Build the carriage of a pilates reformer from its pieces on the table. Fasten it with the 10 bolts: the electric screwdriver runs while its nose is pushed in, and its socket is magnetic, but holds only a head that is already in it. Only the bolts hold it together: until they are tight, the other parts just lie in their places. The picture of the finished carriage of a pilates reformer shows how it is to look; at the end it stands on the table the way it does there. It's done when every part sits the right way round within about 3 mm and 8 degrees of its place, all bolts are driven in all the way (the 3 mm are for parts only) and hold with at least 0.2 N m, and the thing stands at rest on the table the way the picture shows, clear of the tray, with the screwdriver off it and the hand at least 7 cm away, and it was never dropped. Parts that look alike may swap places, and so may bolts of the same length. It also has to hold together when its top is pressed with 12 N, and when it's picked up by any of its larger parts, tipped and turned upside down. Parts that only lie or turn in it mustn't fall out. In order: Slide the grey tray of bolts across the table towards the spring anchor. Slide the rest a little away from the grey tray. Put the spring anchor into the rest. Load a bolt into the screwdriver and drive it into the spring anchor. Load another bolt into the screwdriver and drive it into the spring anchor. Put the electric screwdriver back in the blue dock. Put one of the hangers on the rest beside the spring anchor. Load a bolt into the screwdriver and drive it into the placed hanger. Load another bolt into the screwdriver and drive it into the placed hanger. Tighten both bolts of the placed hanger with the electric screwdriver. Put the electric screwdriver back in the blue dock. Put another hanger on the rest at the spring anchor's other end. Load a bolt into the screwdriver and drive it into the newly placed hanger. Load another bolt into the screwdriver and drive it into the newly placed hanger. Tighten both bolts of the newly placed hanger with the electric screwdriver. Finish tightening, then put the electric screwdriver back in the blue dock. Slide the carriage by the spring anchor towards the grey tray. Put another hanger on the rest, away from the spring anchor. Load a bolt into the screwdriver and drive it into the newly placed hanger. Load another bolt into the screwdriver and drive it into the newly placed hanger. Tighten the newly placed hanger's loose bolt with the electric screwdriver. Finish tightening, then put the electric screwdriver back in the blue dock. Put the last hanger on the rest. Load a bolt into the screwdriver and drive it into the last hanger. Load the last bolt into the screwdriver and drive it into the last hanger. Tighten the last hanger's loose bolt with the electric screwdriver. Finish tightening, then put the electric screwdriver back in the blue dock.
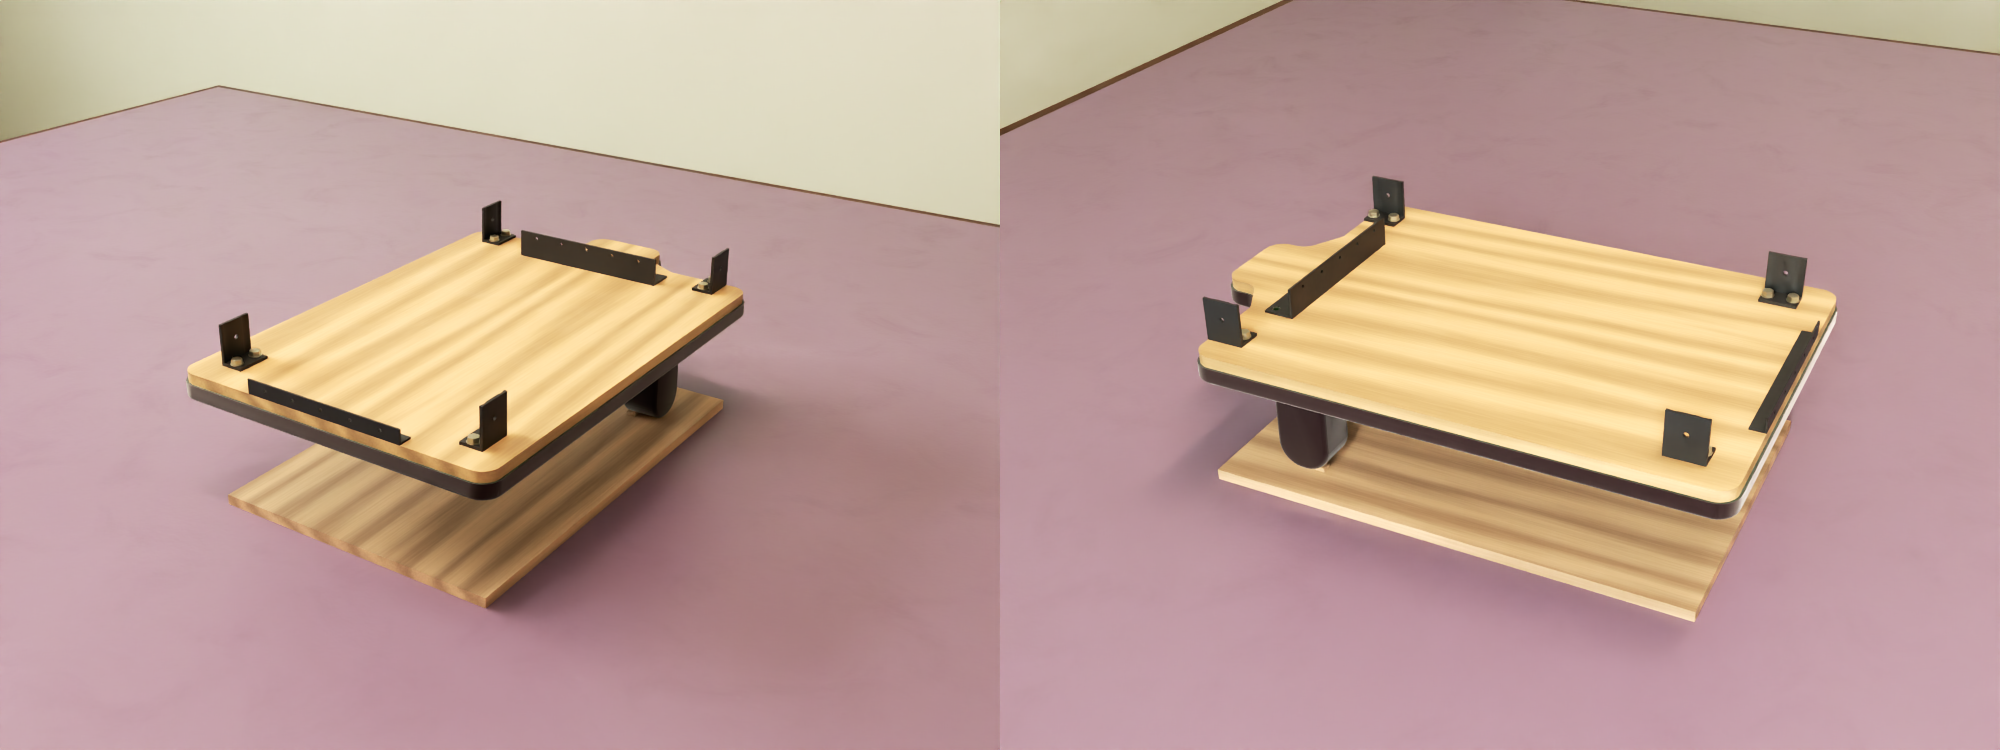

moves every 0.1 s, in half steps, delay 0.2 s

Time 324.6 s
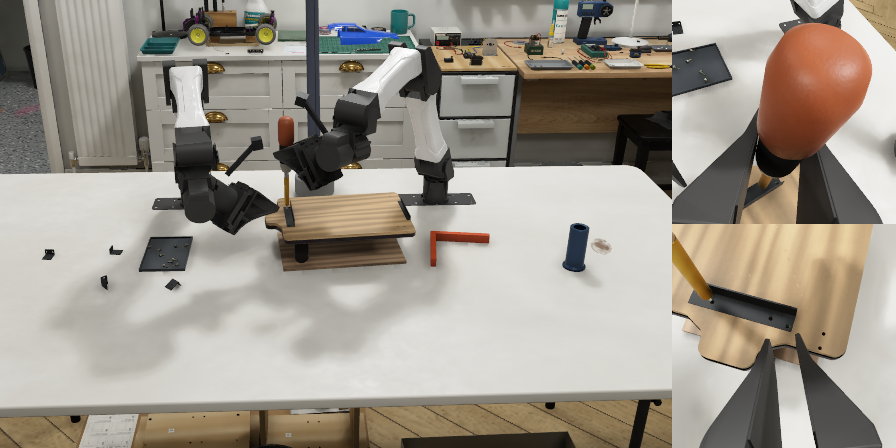C526 R465671626572564528550480416017 L466647649419540542547502588029

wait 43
L495490499502502508500
L496488498505502509500
L495492496
L495496496507502508500
L492500495
L493500497509502507500
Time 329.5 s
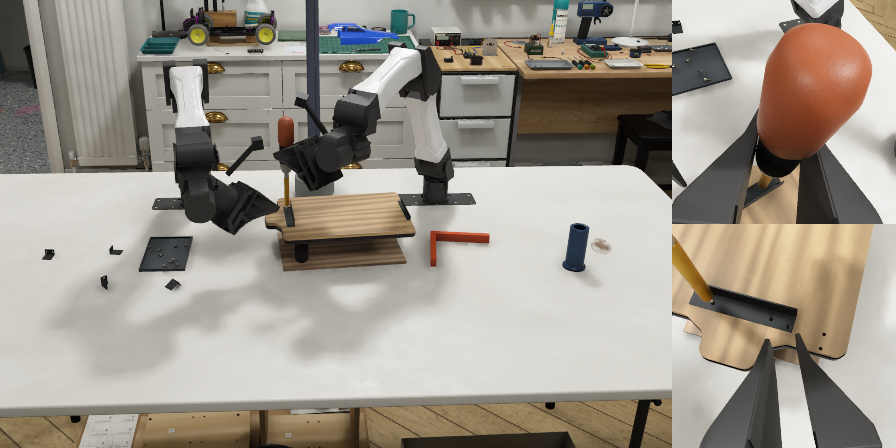C526 R465671626572564528550480416017 L466648649419540543547502588029

L493498497
hold
L495492499
hold
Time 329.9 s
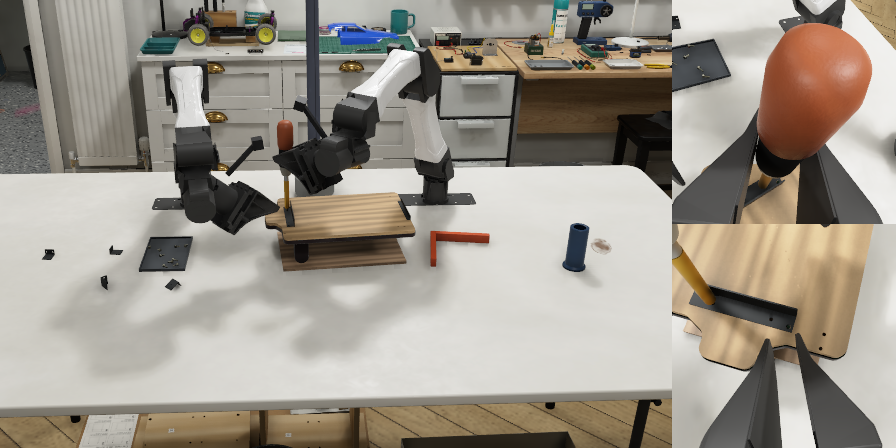C526 R465671626572564528550480416017 L466649649419541543547500588029

hold
hold
hold
hold
hold
hold
hold
hold
hold
hold
hold
hold
hold
hold
hold
hold
L495490499
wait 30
R500494493496500500500
R497466483479500492500
R497446476460496484500 L495492499
R496430470444492480500 L495494499507502508500
R497418472427486476500 L493496497
R495412475416482473500
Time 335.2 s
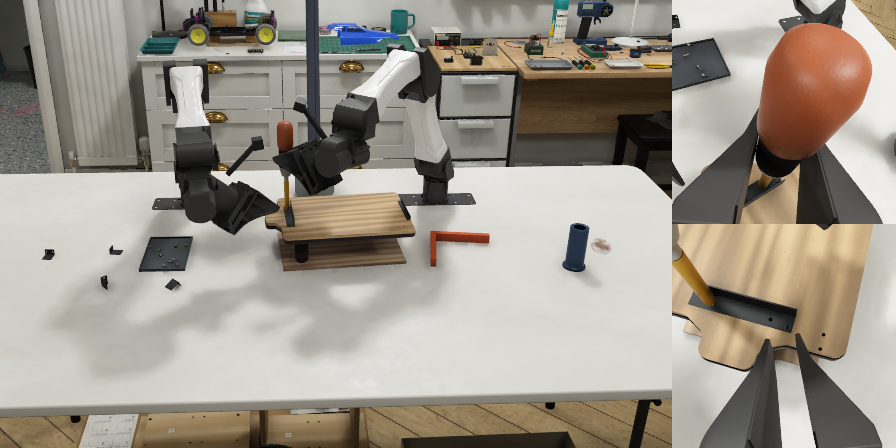C526 R465671625572564526550478417017 L466649649419541543547500588029

R493416483409478472500 L493496497506502506500
R490426492405474473500 L493498497
R486450508406470474500 L493500497505500504500
R481478527411468476500
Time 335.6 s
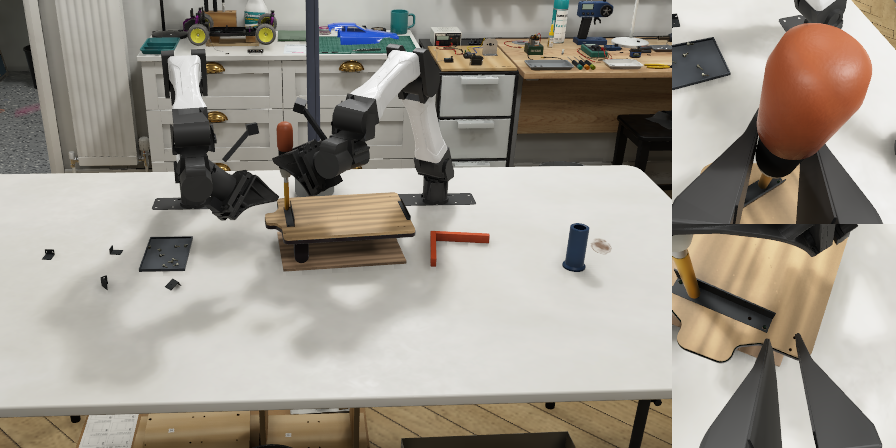C526 R465661623577563511553448433017 L465650649420541543547499588029

R477512548418466479500 L495492499
R474544566426466481500 L497482502502502508500
R476562577437466484500 L498476504502502511500
R479568578447470485500
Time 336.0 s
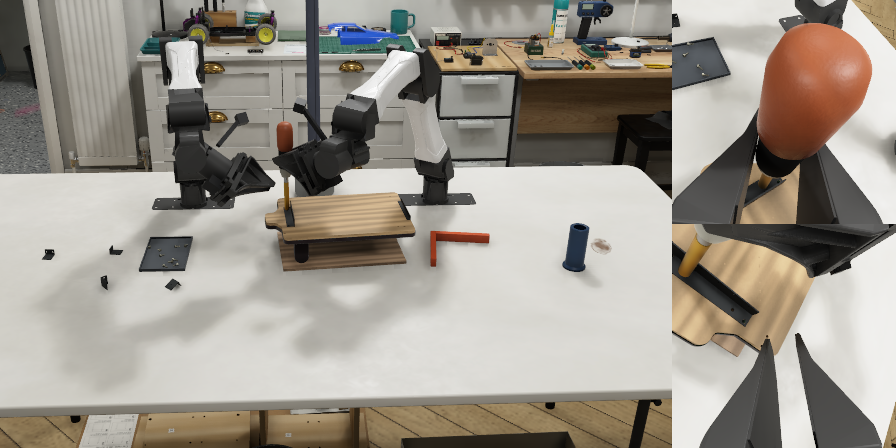C526 R462659627581559501554427458017 L465650649420541543547499588029

R483558561455476487500
R487540545463482489500
R491520524
hold
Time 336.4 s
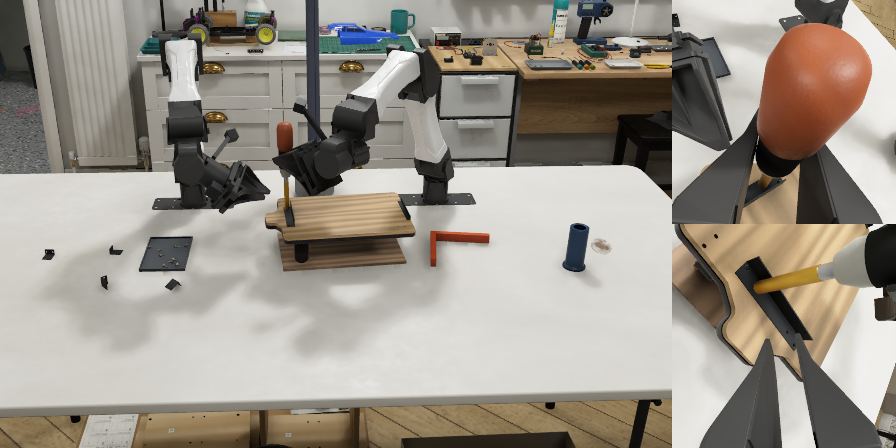C526 R459671640583556502555419479017 L465650649420541543547499588029

hold
hold
hold
R497490499489498493500
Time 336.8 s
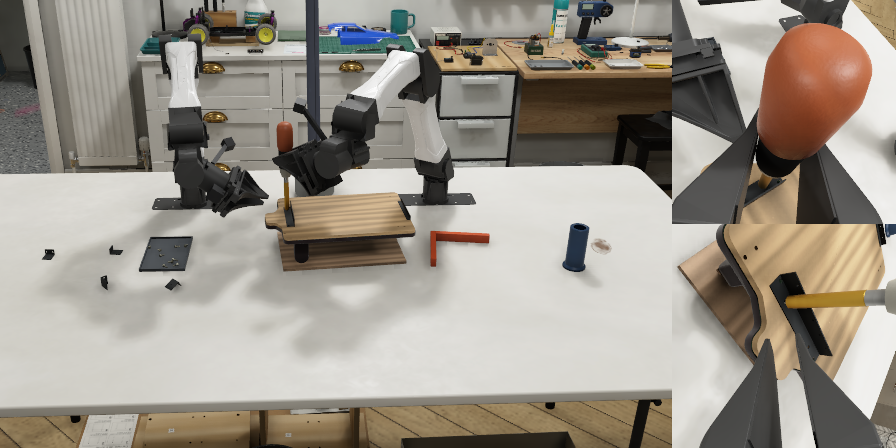C526 R458674643584554501554417488017 L465650649420541543547500588029

hold
hold
hold
hold
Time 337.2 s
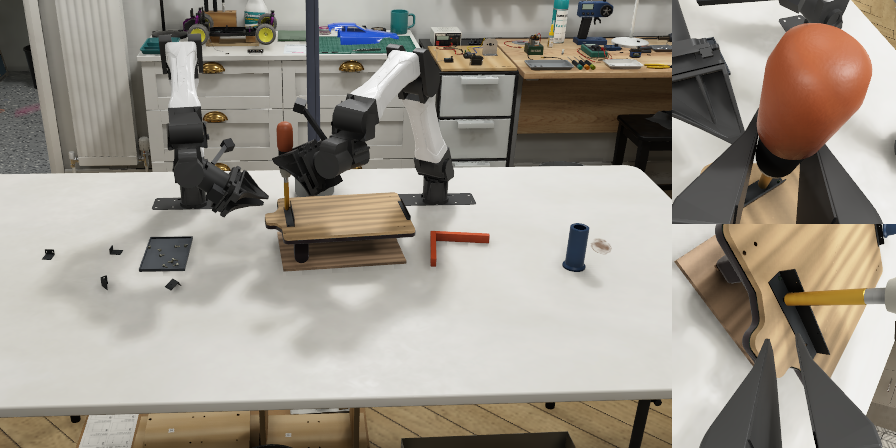C526 R458674643584554501554416490017 L465650649420541543547500588029

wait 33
L497482502502502508500
L496500500504500502500
L495522496505500497500
L496542493506500490500
L498562492506498483500
L501580490505498476500
L502594487505498469500
L502600487504498467500
L505602488504498467500
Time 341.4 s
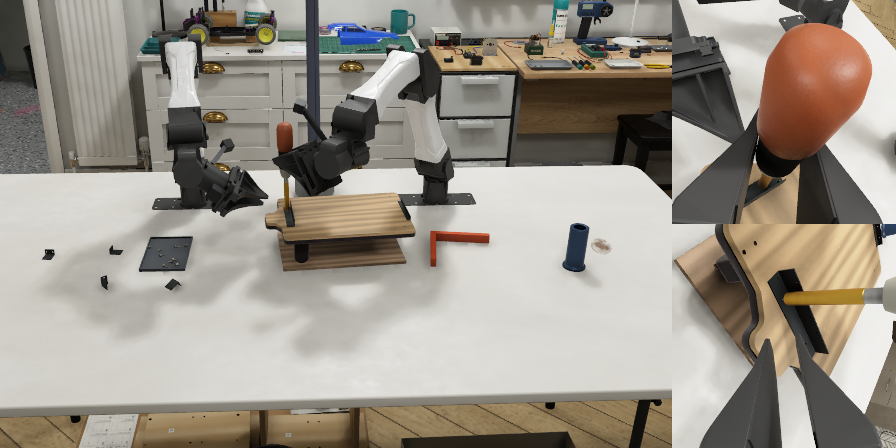C526 R458674643584554501554416490017 L465651649420541544547499588029

L505598488504498467500
hold
hold
L504598491504498467500
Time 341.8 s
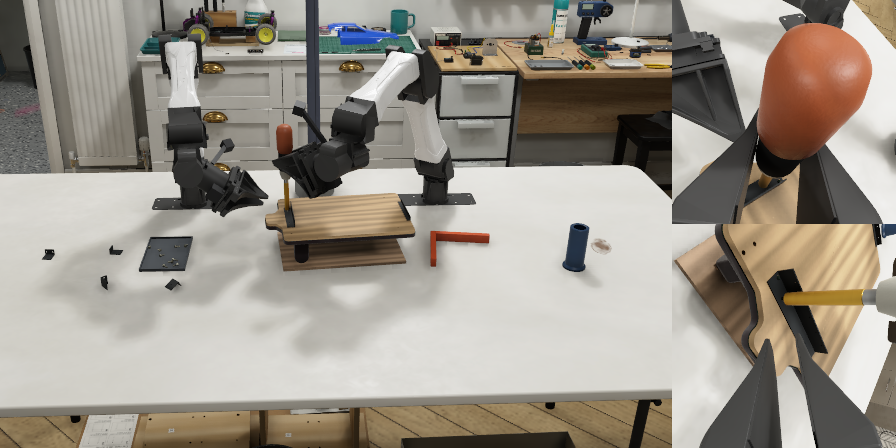C526 R458674643584554501554416490017 L465652648420542544547498588029

hold
L504600491
hold
hold
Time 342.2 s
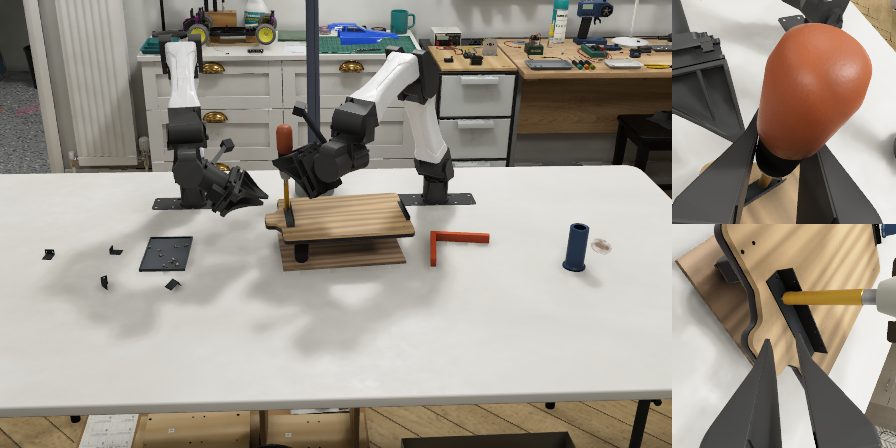C526 R458674643584554501554416490017 L465652648420541544547497588029

L504600491504498467500
hold
hold
hold
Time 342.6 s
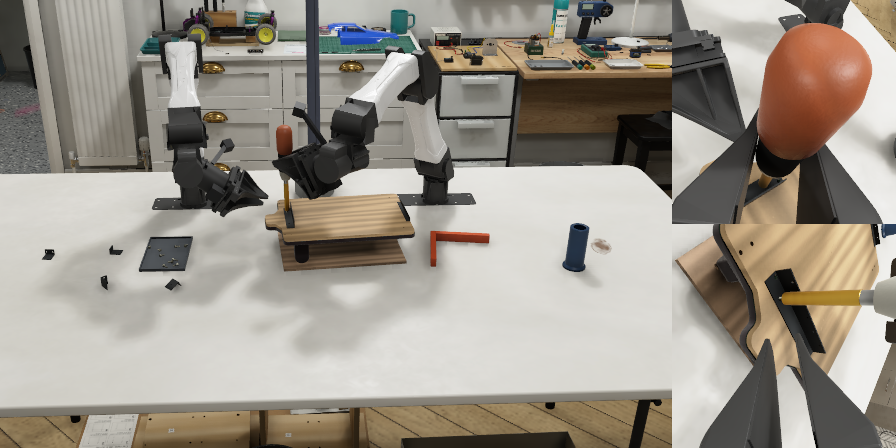C526 R458674643584554501554416490017 L465652648420541544547497588029

L505598492
hold
hold
hold
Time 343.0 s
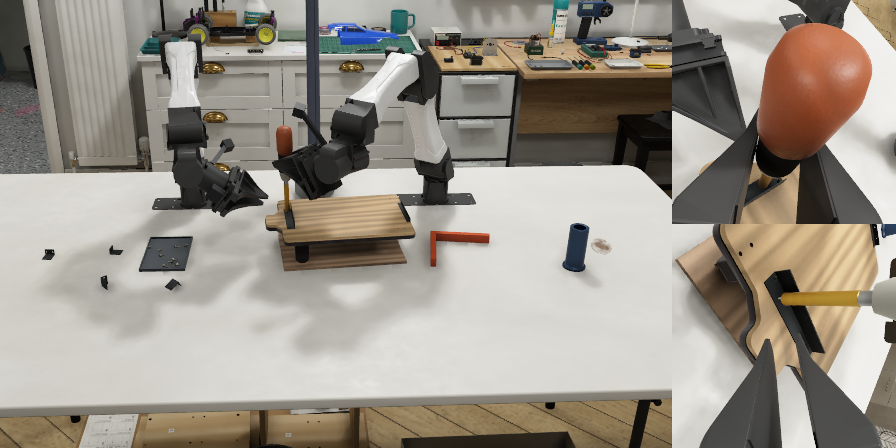C526 R458674643584554501553416490017 L465653648420541544547497588029

L505598492
hold
hold
L506600494
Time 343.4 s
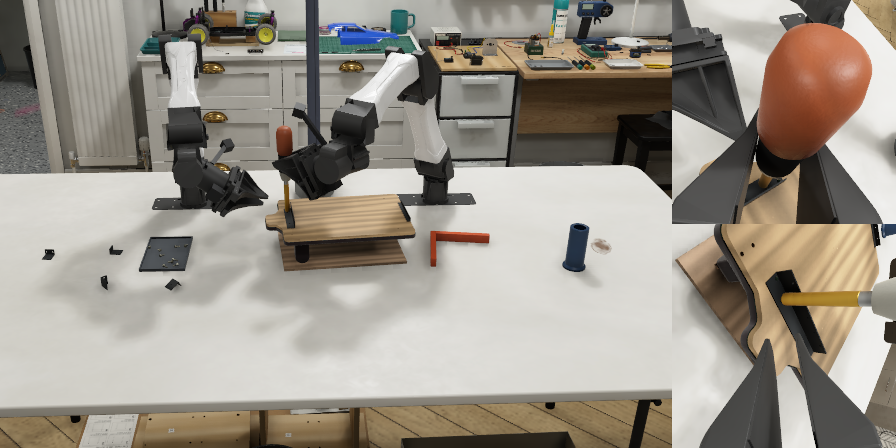C526 R458674643584554501553416490017 L465653648420541544547497588029

hold
L504592495503498470500
L502556499500500481500
L499516503498500492500
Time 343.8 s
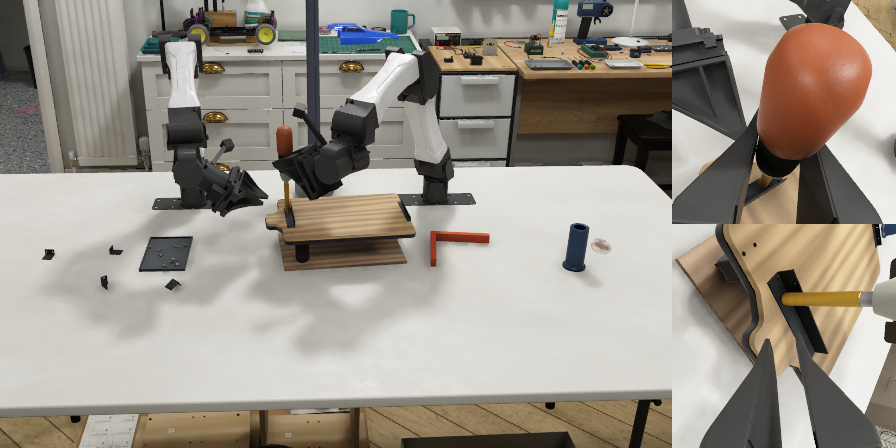C526 R458674643584554501553416490017 L465653648420541544547496588029

L498482508495502503500
L498458513493502511500
L497452514492502514500
L497454514
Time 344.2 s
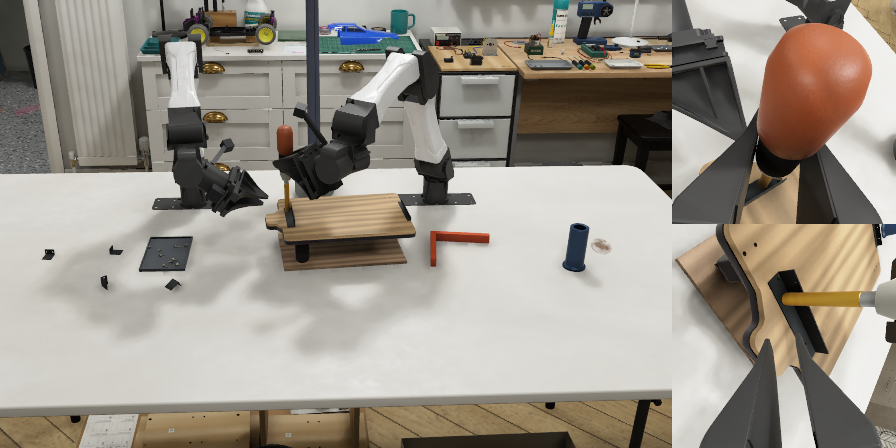C526 R458674643584554501553416490017 L466651648419540544547497588029

L497454514
hold
hold
hold
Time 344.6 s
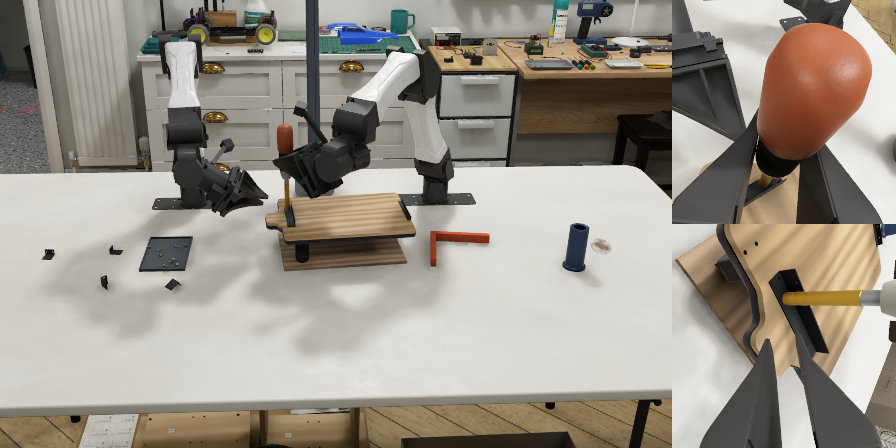C526 R458674643584554501553416490017 L466650648419540544546497588029

hold
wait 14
L498458513492504514500
hold
hold
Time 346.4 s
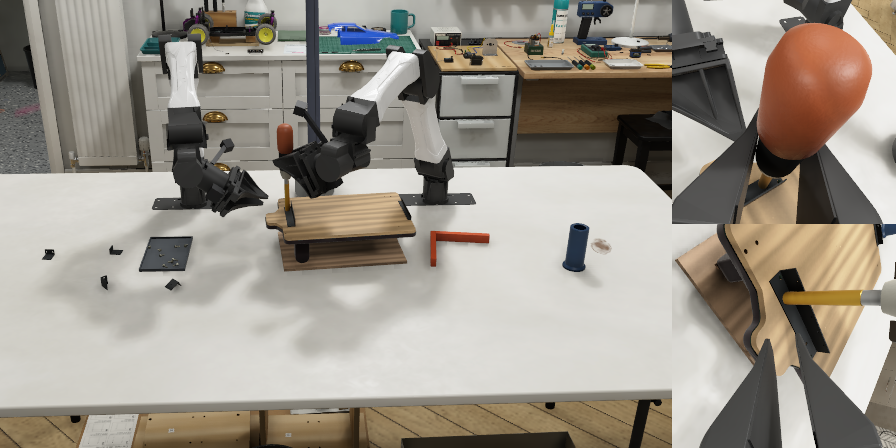C526 R458674643584554501553416490017 L466650648419540544546497589029

hold
hold
hold
hold
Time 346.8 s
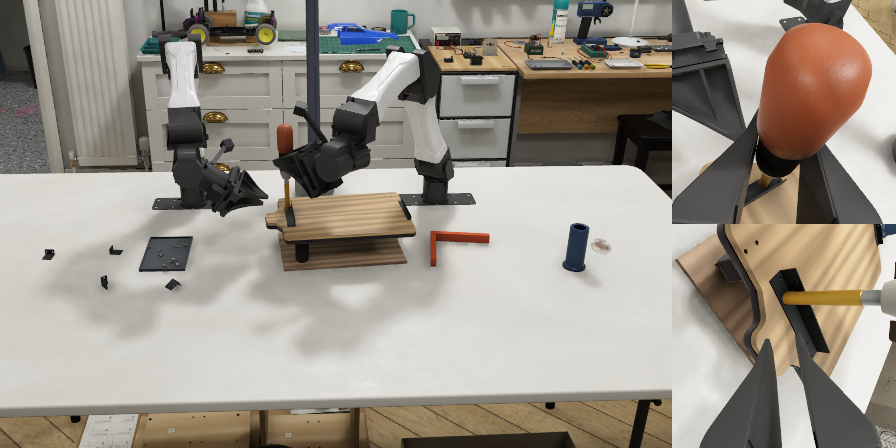C526 R458674643584554501553416490017 L466650648419540544547497588029

hold
hold
hold
hold
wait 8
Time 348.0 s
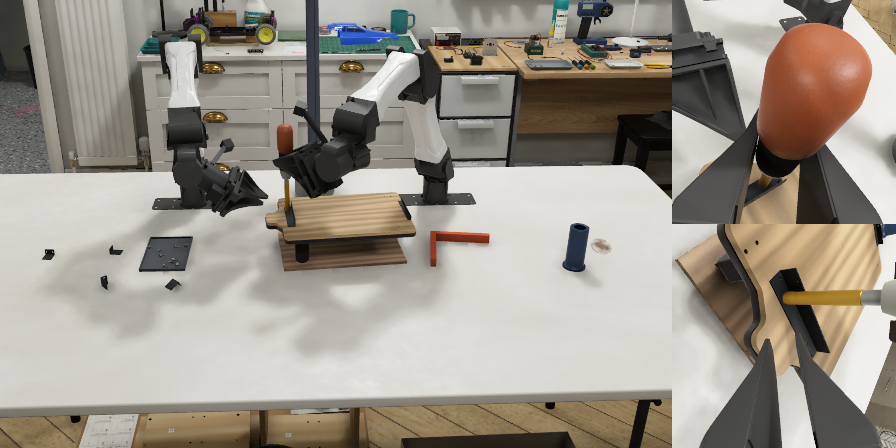C526 R458674643584554501553416490017 L466650648419540544547497588029

hold
hold
hold
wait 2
L499496505497502502500
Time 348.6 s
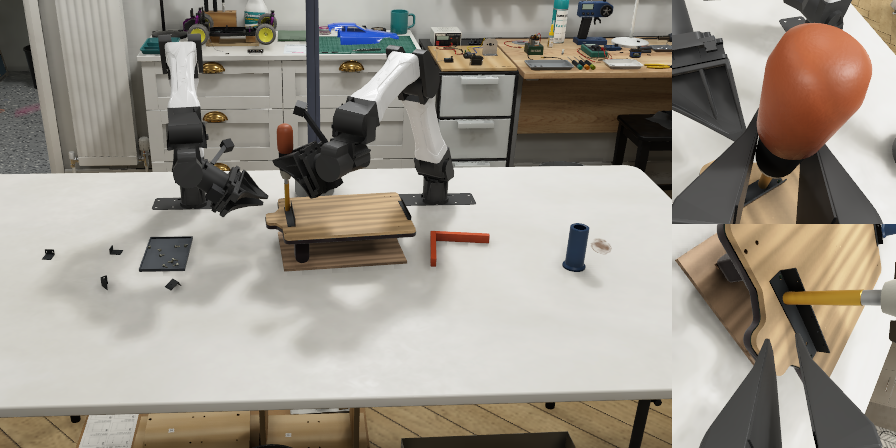C526 R458674643584554501553416490017 L466650648419540544547497588029

L500550496503500486500
L499578491507498477500
L501596490509498472500
L501598490508498470500
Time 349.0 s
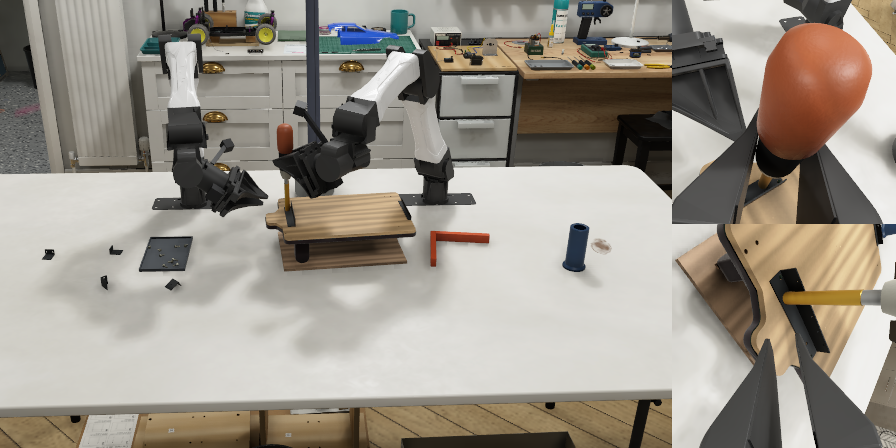C526 R458674643584554501553416490017 L466650648419540544547497588029

L501594490
hold
L502588492
hold
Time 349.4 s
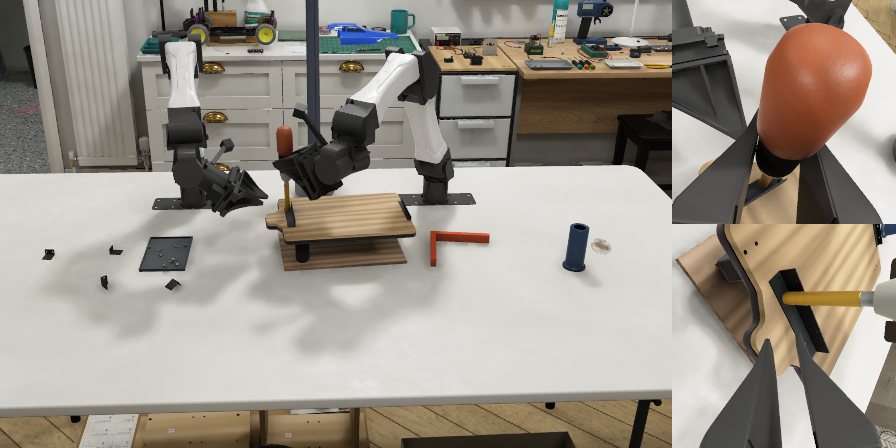C526 R458674643584554501553416490017 L466652648420541544546495588029

L501584495
L499532498502500487500
L496462505496502509500
L498436508495502515500
